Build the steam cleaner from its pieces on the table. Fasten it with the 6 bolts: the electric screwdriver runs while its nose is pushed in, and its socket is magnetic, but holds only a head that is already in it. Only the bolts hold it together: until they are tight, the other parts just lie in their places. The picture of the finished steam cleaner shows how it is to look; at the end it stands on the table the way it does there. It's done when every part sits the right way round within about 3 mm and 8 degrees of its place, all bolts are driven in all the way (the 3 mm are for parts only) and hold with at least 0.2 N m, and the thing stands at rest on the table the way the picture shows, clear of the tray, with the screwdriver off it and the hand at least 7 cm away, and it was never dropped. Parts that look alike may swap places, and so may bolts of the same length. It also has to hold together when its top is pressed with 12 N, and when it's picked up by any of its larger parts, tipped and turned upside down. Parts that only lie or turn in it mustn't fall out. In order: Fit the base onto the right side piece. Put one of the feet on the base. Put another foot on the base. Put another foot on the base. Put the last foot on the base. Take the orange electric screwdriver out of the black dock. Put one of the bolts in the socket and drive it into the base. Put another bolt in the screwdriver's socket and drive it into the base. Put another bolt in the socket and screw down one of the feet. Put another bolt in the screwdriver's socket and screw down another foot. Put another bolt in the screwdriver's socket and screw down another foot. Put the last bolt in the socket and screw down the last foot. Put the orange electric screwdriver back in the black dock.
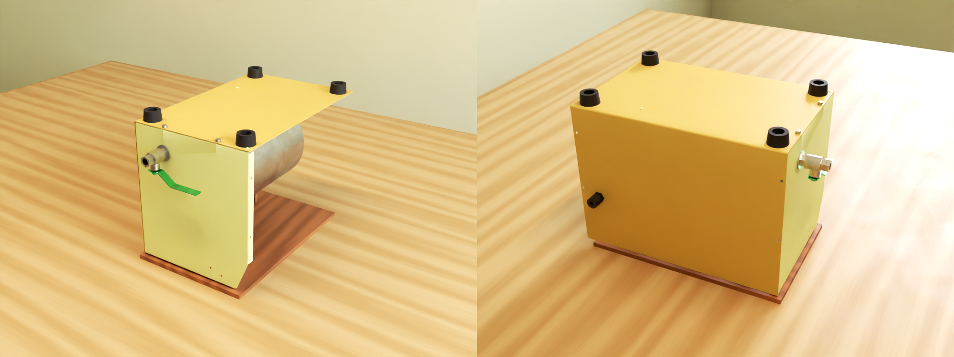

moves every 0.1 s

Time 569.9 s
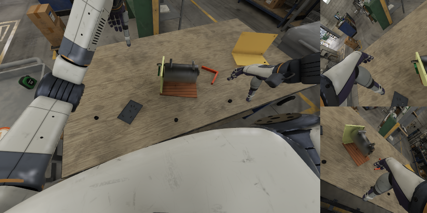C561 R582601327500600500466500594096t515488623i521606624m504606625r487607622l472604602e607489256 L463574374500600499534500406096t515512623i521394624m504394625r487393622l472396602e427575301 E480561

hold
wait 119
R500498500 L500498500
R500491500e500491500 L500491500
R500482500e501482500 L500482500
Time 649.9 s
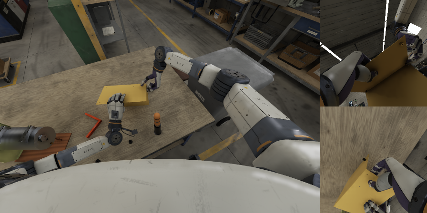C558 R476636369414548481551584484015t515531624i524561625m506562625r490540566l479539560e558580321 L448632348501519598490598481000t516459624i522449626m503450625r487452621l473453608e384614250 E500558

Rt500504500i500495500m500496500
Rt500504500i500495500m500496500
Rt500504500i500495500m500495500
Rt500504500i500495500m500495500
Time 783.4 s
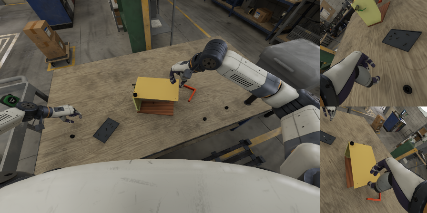C558 R523611352500600500428500570026t515526625i523567626m507567626r490541566l479539559e611583297 L368669329499600500421500438020t515477624i515429625m506457574r490460566l479461559e362575252 E500558

R551519500499498500500 L493507483500513500500
R550523500500498500500 L493505482500513500500
R548527500500498500500 L493504482500513500500
R545531500500498500500 L492501482500513500500
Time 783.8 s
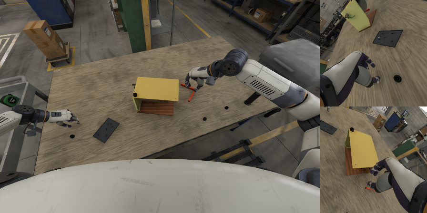C558 R543619352500600500426500568026t515526625i523567626m507567626r490541566l479539559e623582284 L365671322499600500411499454020t515477624i515429625m506457574r490460566l479461559e362576252 E500558

R543534501500498500500 L492500483499513500500
R543537501500498500500e515495475 L493499484499512500500
R542537500500498500500 L495498486499511500500
R538535500 L496497487500510500500
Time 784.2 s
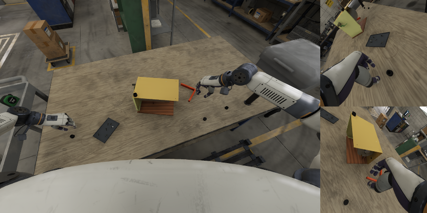C558 R560633352500600500424500565026t515526625i523567626m507567626r490541566l479539559e630580273 L362671316499600500405499469020t515477624i515429625m506457574r490460566l479461559e362576251 E500558

R533533500500499500500 L495497488500509500500
R526528500500499500500 L496497490500507500500
R520523500 L496497491500506500500
R515518501500499500500 L497497493499505500500
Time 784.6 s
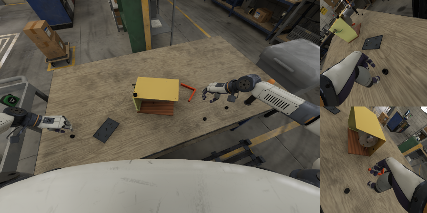C558 R570644352499600500424500564026t515526625i523567626m507567626r490541566l479539559e631581269 L361669312499600500402499478020t515477624i515429625m506457574r490460566l479461559e361574250 E500558

R511513500 L498498495499503500500
R506507500
hold
hold
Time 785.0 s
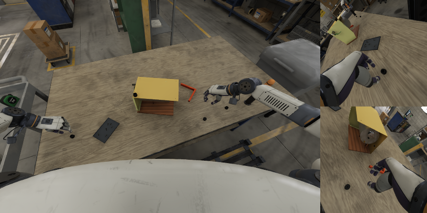C558 R574648352499600500423500564026t515526625i523567626m507567626r490541566l479539559e631582268 L360669310499600499402499482020t515477624i515429625m506457574r490460566l479461559e361574250 E500558

hold
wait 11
Lt500503500i500495501m500500504
Lt500514502i502487502m499496521
Lt500526501i505474501m498475543
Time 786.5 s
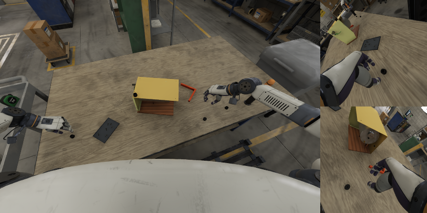C558 R574648352499600500423500564026t515526625i523567626m507567626r490541566l479539559e631582268 L360669310499600499402499482027t515482625i516423626m506457581r490460566l479461559e361574250 E500558

Lt500529498i507472498m498450545
Lt500521497i506480497m501443527
Lm502465507
Lm502482499
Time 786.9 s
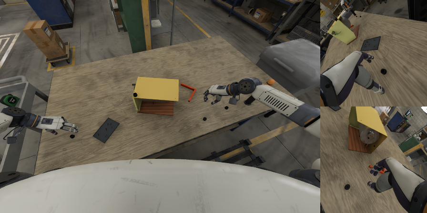C558 R574648352499600500423500564026t515526625i523567626m507567626r490541566l479539559e631582268 L360669310499600499402499482096t515511623i523395624m505400626r490460566l479461559e361574250 E500558

hold
hold
Lt500494501i500503501m500504500
Lt500484501i500512501m500513500
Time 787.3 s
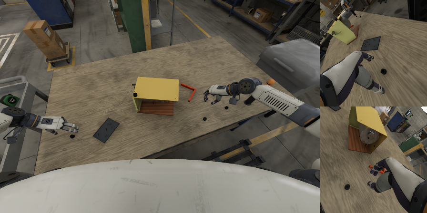C558 R574648352499600500423500564026t515526625i523567626m507567626r490541566l479539559e631582268 L360669310499600499402499482096t515508624i523396625m506397625r490460566l479461559e361574250 E500558

Lt500485501m500513500
Lt500488500i500511500m500512500
Lt500487500i500510500m500512500
Lt500486500i500511500m500512500
